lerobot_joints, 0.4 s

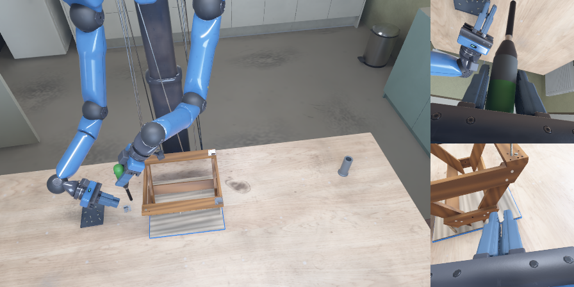R joints 29 14 61 60 -96 64, 495 -225 933, 21 87 -45, 98 -19 8, 8. L joints -28 27 91 31 -93 -45, 536 -157 1139, 8 -63 -77, 99 14 -1, 38. Torso joints 832. Base. Camera 1253 102 2051, -67 7 -74, 13 99 -3
{"right_j1.pos": 29.1, "right_j2.pos": 13.9, "right_j3.pos": 60.8, "right_j4.pos": 60.1, "right_j5.pos": -95.8, "right_j6.pos": 64.1, "right_grip.pos": 8, "left_j1.pos": -28.0, "left_j2.pos": 27.3, "left_j3.pos": 91.4, "left_j4.pos": 31.4, "left_j5.pos": -92.7, "left_j6.pos": -44.8, "left_grip.pos": 41, "t1.pos": 832.0, "forward.pos": 0.0, "left.pos": 0.0, "turn_left.pos": 0.0}

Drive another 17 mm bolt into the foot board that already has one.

{"right_j1.pos": 28.7, "right_j2.pos": 18.4, "right_j3.pos": 55.3, "right_j4.pos": 51.0, "right_j5.pos": -99.1, "right_j6.pos": 33.0, "right_grip.pos": 9, "left_j1.pos": -26.9, "left_j2.pos": 21.6, "left_j3.pos": 99.1, "left_j4.pos": 21.1, "left_j5.pos": -85.5, "left_j6.pos": -27.8, "left_grip.pos": 30, "t1.pos": 832.1, "forward.pos": 0.0, "left.pos": -0.1, "turn_left.pos": 0.0}
